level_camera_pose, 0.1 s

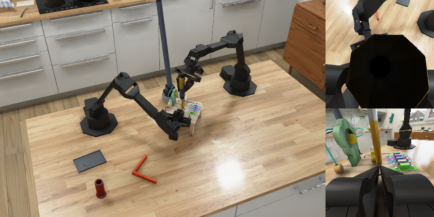R 87 1196 1458, 33 21 92, 94 3 -34, 2. L 85 1057 1462, -32 88 -35, -73 1 68, 28. Camera 1310, -1 63 78, 100 1 0
R522799614533521592594503466002 L521764616468588465427501568028

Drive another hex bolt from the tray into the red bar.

R522799614533521592594502466010 L521764616468588465427501568023
